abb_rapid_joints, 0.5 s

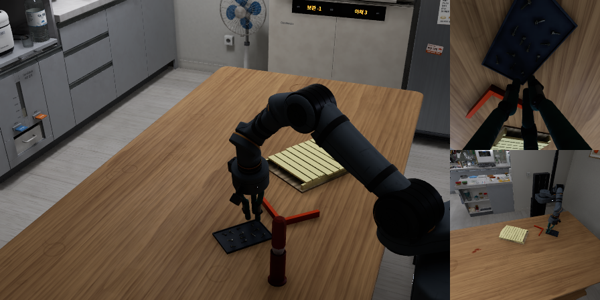R joints -33 57 54 82 -33 44 34, 605 -170 37, 3 -26 -97, 80 59 -13, 17. Torso joints 710. Base. Camera 189 992 945, 34 -80 -49, -92 -39 -2
MoveAbsJ [-32.6,56.6,54.3,81.9,-32.5,43.8,33.7], vmax, fine, tool0;
g_MoveTo 17.4;
Set_torso [709.6];
Set_base [0.0,0.0,0.0];

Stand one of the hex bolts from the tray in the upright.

MoveAbsJ [-34.4,57.6,56.3,82.5,-33.1,41.0,36.3], vmax, fine, tool0;
g_MoveTo 12.9;
